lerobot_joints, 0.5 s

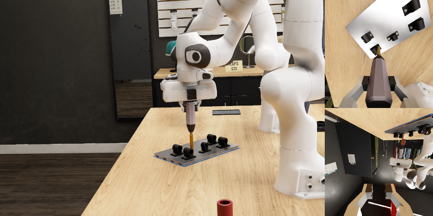R joints -25 19 -7 135 71 90 -155, 505 -406 185, 24 95 -18, -97 24 0, 22. L joints 57 -5 -18 145 -2 39 -36, 412 74 202, 0 -1 -100, -97 -24 0, 33. Camera 285 1829 600, 13 -97 -22, -99 -12 -5
{"right_j1.pos": -24.7, "right_j2.pos": 18.7, "right_j3.pos": -7.0, "right_j4.pos": 134.9, "right_j5.pos": 70.9, "right_j6.pos": 89.8, "right_j7.pos": -155.2, "right_grip.pos": 27, "left_j1.pos": 56.7, "left_j2.pos": -4.5, "left_j3.pos": -17.9, "left_j4.pos": 145.4, "left_j5.pos": -1.5, "left_j6.pos": 38.7, "left_j7.pos": -35.8, "left_grip.pos": 41}

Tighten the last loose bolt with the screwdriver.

{"right_j1.pos": -24.6, "right_j2.pos": 18.7, "right_j3.pos": -7.0, "right_j4.pos": 134.9, "right_j5.pos": 70.9, "right_j6.pos": 89.7, "right_j7.pos": -155.1, "right_grip.pos": 27, "left_j1.pos": 56.7, "left_j2.pos": -3.8, "left_j3.pos": -17.8, "left_j4.pos": 145.7, "left_j5.pos": -1.2, "left_j6.pos": 37.7, "left_j7.pos": -36.0, "left_grip.pos": 28}
